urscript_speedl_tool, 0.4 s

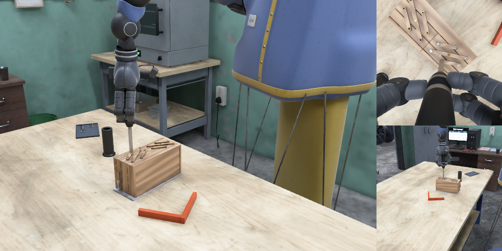R -174 366 987, -4 100 7, 1 7 -100, 15, tips 0 -24 158, 15 18 158, -15 11 159. Base. Camera 593, 0 37 93, 100 0 0

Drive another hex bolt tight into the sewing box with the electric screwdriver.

speedl(in_tool([0.001, -0.001, 0.002, 0.00, 0.00, 0.00]), a=5)
rq_move(253)
set_thumb([0.000, 0.000, 0.000])
set_index([0.000, 0.000, 0.000])
set_middle([0.000, 0.000, 0.000])
set_base([0.000, 0.000, 0.000])
